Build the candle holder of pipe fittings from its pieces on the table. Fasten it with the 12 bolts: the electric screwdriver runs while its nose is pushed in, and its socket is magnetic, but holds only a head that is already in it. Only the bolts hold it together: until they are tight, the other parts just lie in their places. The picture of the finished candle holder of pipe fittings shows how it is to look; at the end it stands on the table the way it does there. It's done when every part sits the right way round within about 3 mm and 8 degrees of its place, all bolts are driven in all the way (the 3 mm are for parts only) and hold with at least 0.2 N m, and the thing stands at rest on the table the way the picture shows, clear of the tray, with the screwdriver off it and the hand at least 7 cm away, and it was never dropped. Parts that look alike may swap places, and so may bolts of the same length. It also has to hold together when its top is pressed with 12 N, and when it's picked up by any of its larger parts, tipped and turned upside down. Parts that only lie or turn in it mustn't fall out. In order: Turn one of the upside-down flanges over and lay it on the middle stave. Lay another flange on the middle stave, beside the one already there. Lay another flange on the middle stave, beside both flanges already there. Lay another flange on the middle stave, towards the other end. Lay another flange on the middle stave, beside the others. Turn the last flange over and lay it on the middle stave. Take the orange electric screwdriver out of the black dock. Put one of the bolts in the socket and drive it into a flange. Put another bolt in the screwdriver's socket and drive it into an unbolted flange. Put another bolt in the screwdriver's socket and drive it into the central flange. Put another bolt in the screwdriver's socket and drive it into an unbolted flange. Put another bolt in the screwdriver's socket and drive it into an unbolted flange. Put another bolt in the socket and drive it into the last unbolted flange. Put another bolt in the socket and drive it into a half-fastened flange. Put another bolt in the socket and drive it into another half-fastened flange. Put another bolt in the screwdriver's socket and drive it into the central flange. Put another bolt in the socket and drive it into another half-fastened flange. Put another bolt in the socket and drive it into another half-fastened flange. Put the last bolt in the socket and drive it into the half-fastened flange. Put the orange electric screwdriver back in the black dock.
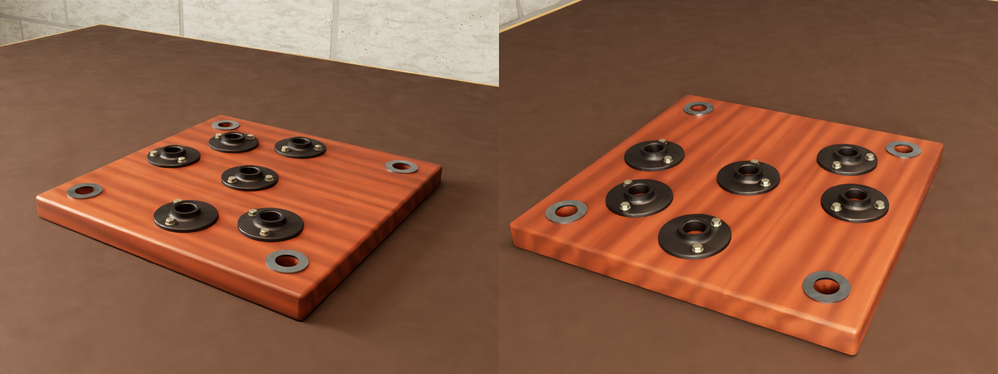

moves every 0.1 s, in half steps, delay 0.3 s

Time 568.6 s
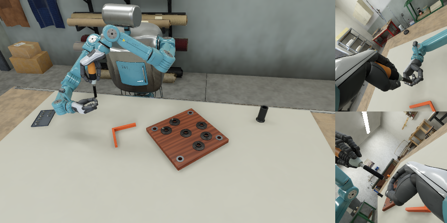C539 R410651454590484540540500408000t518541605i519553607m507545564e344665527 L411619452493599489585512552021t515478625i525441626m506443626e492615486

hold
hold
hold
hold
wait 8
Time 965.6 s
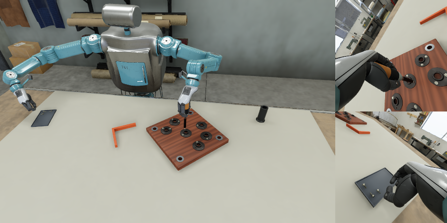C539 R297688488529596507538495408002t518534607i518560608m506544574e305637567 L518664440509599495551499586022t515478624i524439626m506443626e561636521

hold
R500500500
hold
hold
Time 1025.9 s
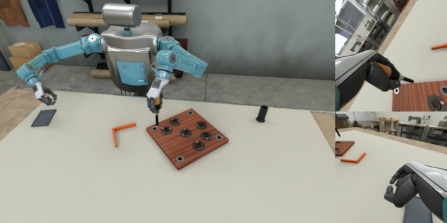C539 R336671482555582513509509401001t517535606i518559608m507543574e305639569 L487645423507599493547503588020t515478625i524440626m506445626e535630495

R420536534491508541500 L596530467501490498500
R430544530492508539500 L594528468501490498500
R438550525493508537500 L589530471501492498500
R452548519495506530500 L575534475501494498500
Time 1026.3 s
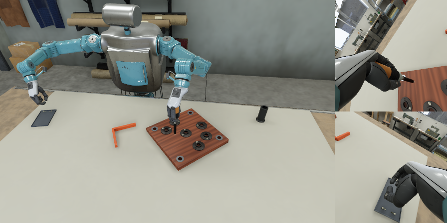C539 R316677489529596505501505400001t517535606i518559608m507543574e303633580 L508652416509599494541502591020t515478625i524440626m506445626e541632499

R467538513495504522500 L557534480501494498500
R481524509498502514500 L535530488
R492512504 L516524495
R497504501499500502500 L507516498
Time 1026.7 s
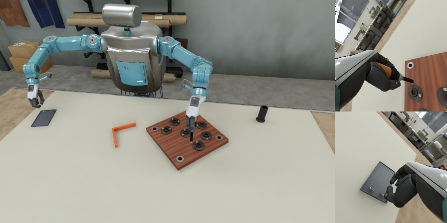C539 R303688494505600500495500400001t517535606i518559608m507543574e303628588 L525659410510599496536500593020t515478625i524440626m506445626e542633500

L502508501
hold
hold
hold
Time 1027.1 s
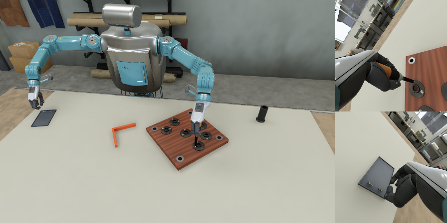C539 R301690494500600499495499400001t517535606i518559608m507543574e303627589 L529664408510599496535500594020t515478625i524440626m506445626e542634500

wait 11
L500498500
hold
hold
hold
hold
hold
hold
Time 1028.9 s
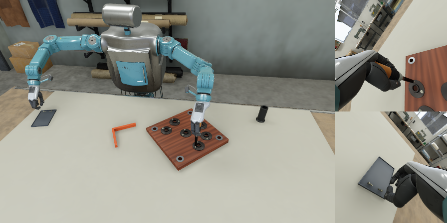C539 R301690494500600499495499400001t517535606i518559608m507543574e303627589 L529664408510599496535500594020t515478625i524440626m506445626e542635500

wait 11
L500500500
L501502498
L501506498
L500506500
L499506502
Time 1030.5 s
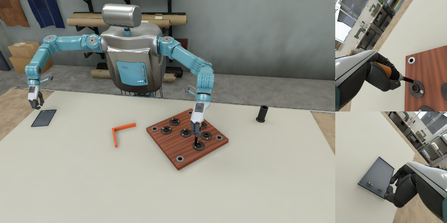C539 R301690494500600499495499400001t517535606i518559608m507543574e303627589 L529664408510599496535500594020t515478625i524440626m506445626e542635500

L500506500
L500508500
L500508500
L500506500
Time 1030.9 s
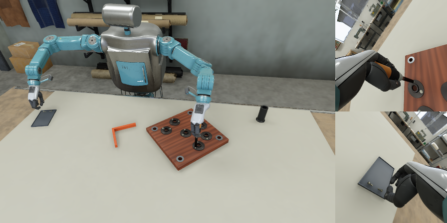C539 R301690494500600499495499400001t517535606i518559608m507543574e303627589 L529666408510599496535500594020t515478625i524440626m506445626e542635500

L500506500
L500506500
L500498500
hold
L500500500
hold
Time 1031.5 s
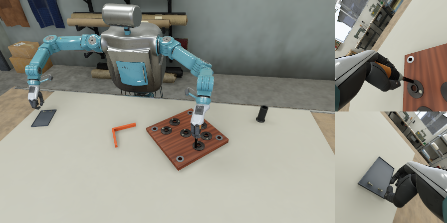C539 R301690494500600499495499400001t517535606i518559608m507543574e303627589 L529667408510599496535501594020t515478625i524440626m506445626e542636501

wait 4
Lt502486497m500501499
L500504500t503478494i498514494m500505497
L500506500t504472492i497517493m500508496
L500510500
Lt504471491i496518493m499509496
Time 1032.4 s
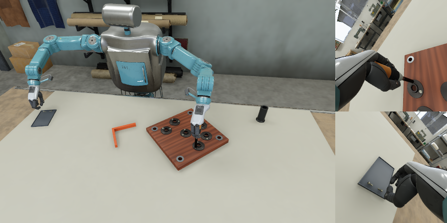C539 R301690494500600499495499400001t517535606i518559608m507543574e303627589 L529667408510599496535500594020t515478625i524440626m506445626e542636501

L500510500
L500510500
L500512500
Lt505471491m500508497
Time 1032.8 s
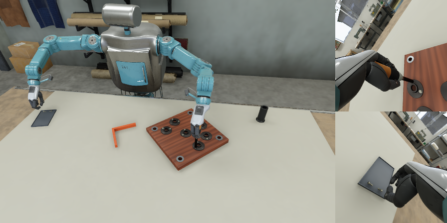C539 R301690494500600499495499400001t517535606i518559608m507543574e303627589 L529668408510599495535501594018t515477624i525441626m507446625e542636501

L502512501
L502514501
hold
hold
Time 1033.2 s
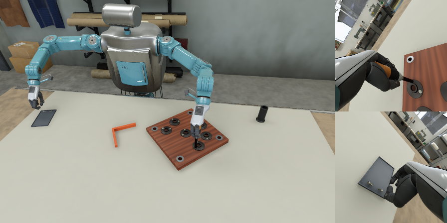C539 R301690494500600499495499400001t517535606i518559608m507543574e303627589 L529668408510599495535501594018t514476624i525441626m506447625e542636501

L500514500
Lt505471491
hold
L500514500
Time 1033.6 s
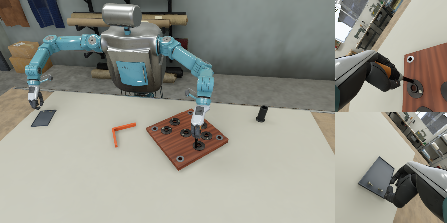C539 R301690494500600499495499400001t517535606i518559608m507543574e303627589 L529668408510599495535501594018t515477624i525441626m507447626e542637501

hold
Lt505471491
L500514500m499507496
hold
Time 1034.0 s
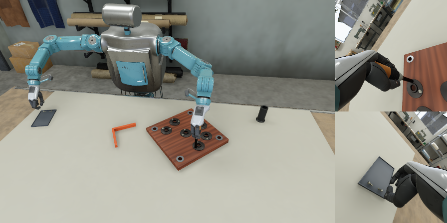C539 R301690494500600499495499400001t517535606i518559608m507543574e303627589 L529669408510599495535501594018t515477624i525441626m507447626e542637501

hold
L500514500
Li496519493
Lt506471491
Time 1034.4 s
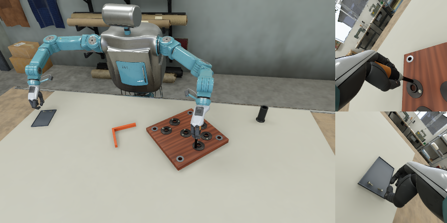C539 R301690495500600499495499400001t517535606i518559608m507543574e303627589 L529669408510599495535501594018t515477624i525441626m506447625e542637501

L501514498
L500514500i494518492
hold
L500514500
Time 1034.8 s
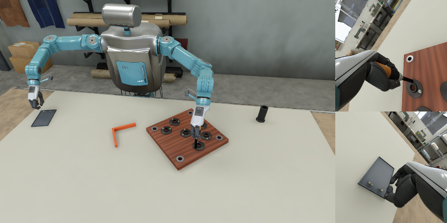C539 R301690494500600499495499400001t517535606i518559608m507543574e303627589 L529669408510599495535501594018t515477624i526441626m506447625e542637501

Lm500506497
L500514500i496519492
hold
hold
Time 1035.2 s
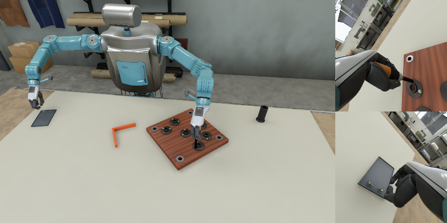C539 R301690495500600499495499400001t517535606i518559608m507543574e303627589 L529669408510599495535501594018t516477625i524441626m506447625e542637501

hold
L500514500
Lt503471491m500504498
Lt496471491m500501500
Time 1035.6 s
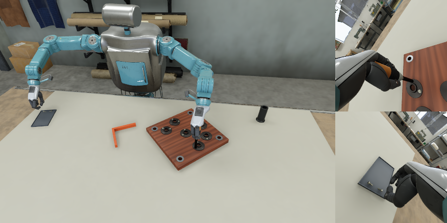C539 R301690495500600499495499400001t517535606i518559608m507543574e303627589 L529669408510599495535501594018t516477625i524441626m506447625e542637501

Lm500502499
hold
Lm500504498e462564488
hold
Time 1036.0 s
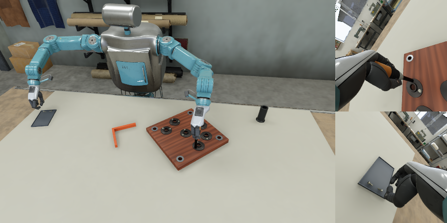C539 R301690495500600499495499400001t517535606i518559608m507543574e303627589 L529669408511599495535500594018t519477625i524440626m506448625e542637501

L502518501501498503500
Lt503471491
hold
hold
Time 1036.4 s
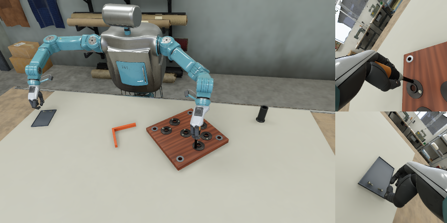C539 R301690494500600499495499400001t517535606i518559608m507543574e303627589 L529669408511599495536501593018t516477625i524441626m507447625e538644499

hold
hold
hold
hold
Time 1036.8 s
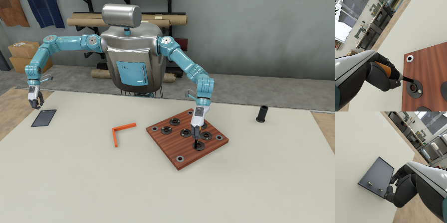C539 R301690495500600499495499400001t517535606i518559608m507543574e303627589 L529669408510599495535501594018t516477625i524441626m507447625e538645499

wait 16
Lm499504498
hold
hold
hold
hold
hold
hold
hold
hold
hold
hold
hold
hold
hold
hold
hold
Lm500503499
hold
Lt502471491
hold
hold
Lt503471491
hold
hold
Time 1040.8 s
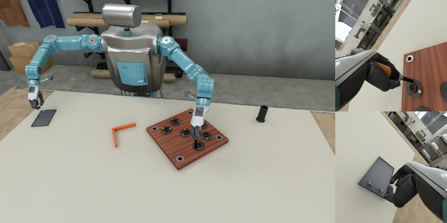C539 R301690495500600499495499400001t517535606i518559608m507543574e303627589 L529669408510599495535501594018t515477624i524441626m506447626e538645499

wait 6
Li496520492
hold
hold
hold
hold
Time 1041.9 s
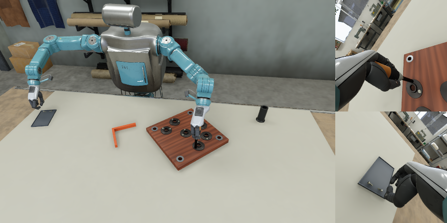C539 R301690495500600499495499400001t517535606i518559608m507543574e303627589 L529669408510599495535501594018t515477624i524441626m506447626e538645499

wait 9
Lt504471491
hold
hold
hold
Li495520491
hold
hold
hold
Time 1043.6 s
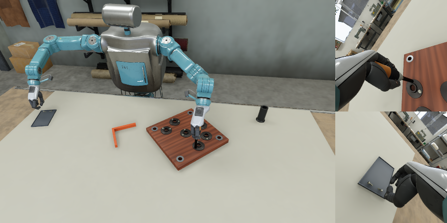C539 R301690495500600499495499400001t517535606i518559608m507543574e303627589 L529669408510599495535501594018t515477624i525441626m506447626e538645499

hold
hold
hold
hold
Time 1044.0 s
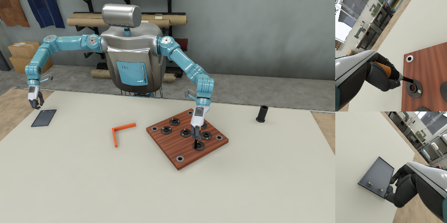C539 R301690495500600499495499400001t517535606i518559608m507543574e303627589 L529669408510599495535501594018t515477624i523441626m506447626e538645499

hold
hold
hold
hold
hold
hold
Lm500503499
hold
hold
hold
hold
hold
hold
hold
hold
hold
hold
hold
Lt503471491
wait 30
Rt501498500i500502499
R500500500500506500500
R500500500500514500500i500502500
R501500503500530500500t500499500
R501500504502546501500
R501500504502556501500
R501500504500560500500
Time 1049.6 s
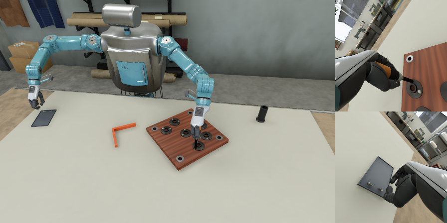C539 R301690495500600499490499401004t518533606i518561607m506543574e303627589 L529669408510599495535501594018t515477624i523441626m506447626e538645499

R499500504498560499500
R501500504500554500500
R501500503500538500500
R500500500500520500500
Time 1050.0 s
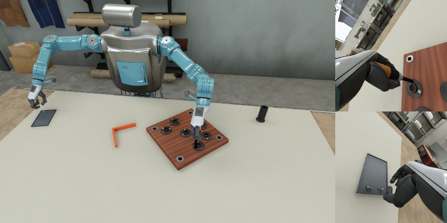C539 R301690496500600499454499411005t518533606i518561608m506543574e303627589 L529669408510599495535501594018t515477624i523441626m506447626e538645499

R500500500500508500500
hold
hold
hold
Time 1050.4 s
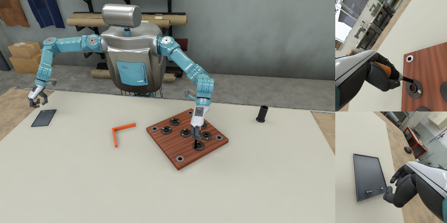C539 R301690497500600498430499428005t518533606i518561608m506543574e303630586 L529669408510599495535501594018t515477624i523441626m506447626e538645499

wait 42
Li497520492
hold
hold
hold
hold
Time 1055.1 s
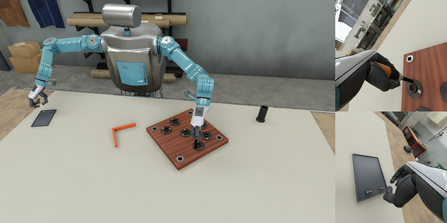C539 R301690497500600499429499429005t518533606i518561608m506543574e303630586 L529669408510599495535501594018t515477624i524441626m506447626e538645499

hold
hold
Lt504471491
hold
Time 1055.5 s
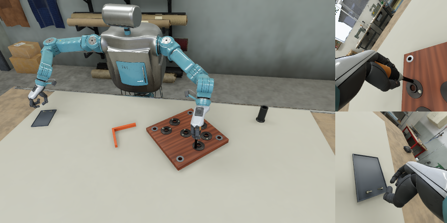C539 R301690497500600499429499429005t518533606i518561608m506543574e303630586 L529669408510599495535501594018t515476624i526441626m506447626e538645499

hold
Lt505471491
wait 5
Li495520491
hold
Lt505471491i494520491
Lt506471491
Lt507471491
hold
Lt508471491i494520491
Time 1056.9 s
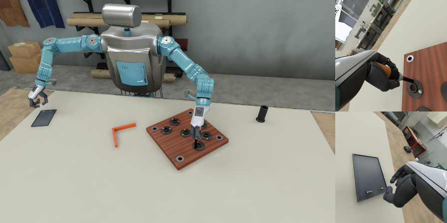C539 R301690497500600499430499429005t518533606i518561608m506543574e303631586 L529669408510599495535502594017t513476624i527442626m506447626e538645499

hold
hold
R501502498 L500514500t504482496i498513495m500502499
R501506498 Lt500497499i501503499m501500500
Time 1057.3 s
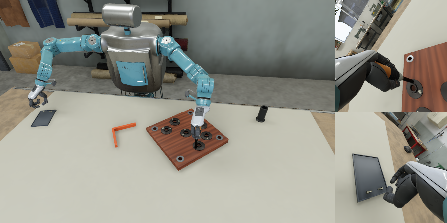C539 R301690497500600499429499429005t518533606i518561608m506543574e303630586 L529669408510599495535501594018t514476624i524441626m506447626e538645499

R503514497 Lt499501500i501500500m500499500
R504524495502502501500 Lt499501500i501499500m500498500
R506534495 Lt500501500i501498500m500497500
R506538495 L500510500t500502500i501498500m500496500
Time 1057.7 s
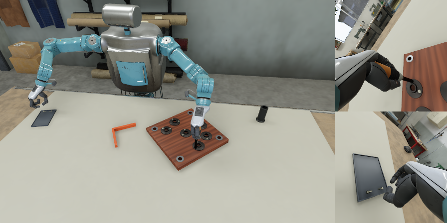C539 R301691497500600498429499429005t518533606i518561608m506543574e303631586 L529670408510599495535501594020t515478624i524440626m506447626e538645499

R506534495 L499508502504500501500t501505499i500491499m500488499
R504526495 L499506502t501505499i499491499m500484499
R501520498 L499506502503500503500t501504500m500487500
R500514500 L499504502t501499500i500497500m500494500
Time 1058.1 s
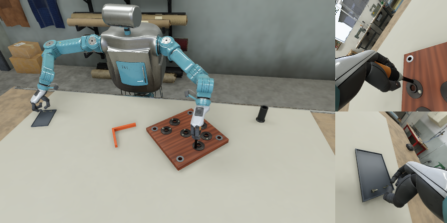C539 R302698496500600499429500430005t518533606i518561608m506543574e303634584 L529669408510599495535501594025t514480625i525437626m506443626e538645499

R500512500 L499504502t500496500
L499504502502500501500t500494500
R500510500 Lt500494500i500501500
Rt500499502
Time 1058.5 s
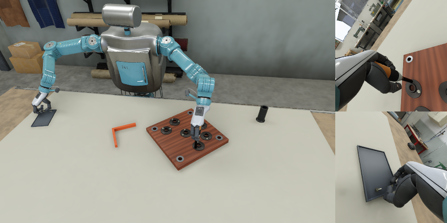C539 R303701495500600499429499430004t518533605i518561608m506543574e303636583 L529669409509600496535500594039t515484624i524429625m506430625e537644499

Rt500500502i500498500 Lt500499500i500502500m500501500
Rt500500501i500499500 Lt500501500i500505500m500505500
Rt500502500i500497499m500500499
Rt500505499i501495498m500500497 Li500505500m500505500
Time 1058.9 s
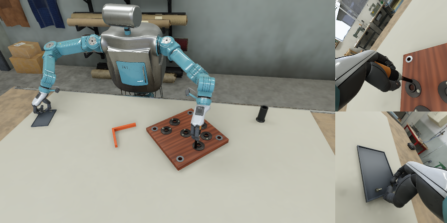C539 R303701495500600499429499430004t518533605i518561608m506543574e303636583 L529669409508600497535500594034t515478624i524430625m506430625e537644499

Rt500505499i501495498 Li500505500m500505500
Rt500504499m500500497 Li500505500m500505500
R500508500t500503500i500497499m500500497 Li500505500m500505500
Rt500502500m500500497 Li500501500m500505500
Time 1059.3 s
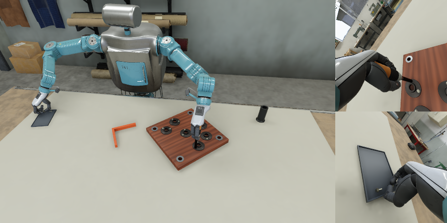C539 R303701495500600499429499430000t518536604i519557607m507543572e303636583 L529669409508600497535500594029t515479624i524435625m506435625e537644499

R500500500t500502500m500500497 L500502500m500505500
Rt500503500i501498500m500500497 Lm500505500
Ri501497499m500500497 L500502500t500497500i499503499m500500499
Rt500503499m500500497 Lt500495500i499504499m500500499
